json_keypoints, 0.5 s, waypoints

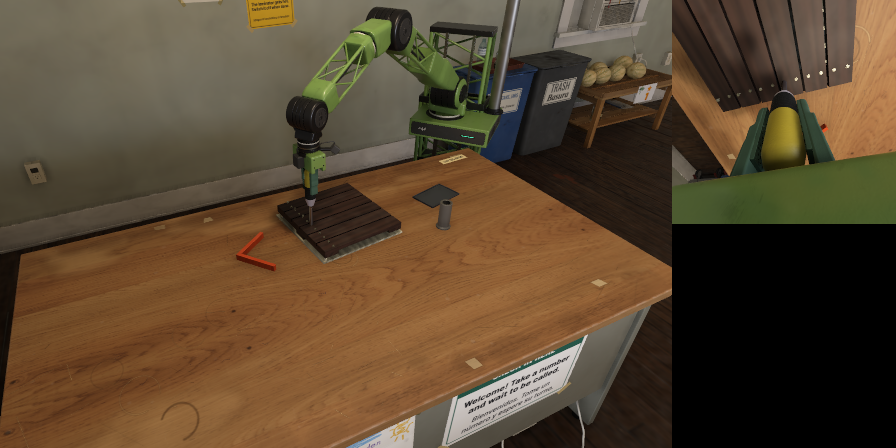R 1078 -142 167, 0 -1 -100, 51 86 -1, 33. Base. Camera 2145 478 876, -74 -37 -56, -44 90 -1
{"arm": {"points": [1078.2, -141.4, 287.2, 1064.6, -164.7, 167.3, 1091.6, -119.3, 167.1]}, "base": [0.0, 0.0, 0.000]}

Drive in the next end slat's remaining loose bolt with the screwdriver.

{"arm": {"points": [1078.6, -140.4, 280.4, 1073.1, -149.7, 160.4, 1083.5, -132.3, 160.3]}}
